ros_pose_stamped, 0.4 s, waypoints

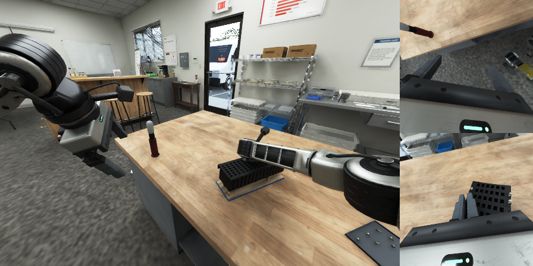R 712 -139 124, 76 -46 -46, -49 -87 6, 6. L 347 281 289, 42 0 -91, -78 -51 -36, 108. Base. Camera 129 22 480, 87 22 -45, 24 -97 0
right_pose: {position: {x: 0.7117, y: -0.1389, z: 0.1237}, orientation: {x: 0.830, y: -0.200, z: 0.497, w: 0.158}}
right_gripper: {position: 0.0060}
left_pose: {position: {x: 0.3471, y: 0.2808, z: 0.2893}, orientation: {x: -0.849, y: 0.483, z: -0.188, w: 0.105}}
left_gripper: {position: 0.1080}
base: {forward: 0.0000, left: 0.0000, turn_left: 0.000}

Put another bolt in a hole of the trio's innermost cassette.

right_pose: {position: {x: 0.7116, y: -0.1389, z: 0.1237}, orientation: {x: 0.830, y: -0.200, z: 0.497, w: 0.158}}
right_gripper: {position: 0.0210}
left_pose: {position: {x: 0.3471, y: 0.2808, z: 0.2893}, orientation: {x: -0.846, y: 0.489, z: -0.188, w: 0.104}}
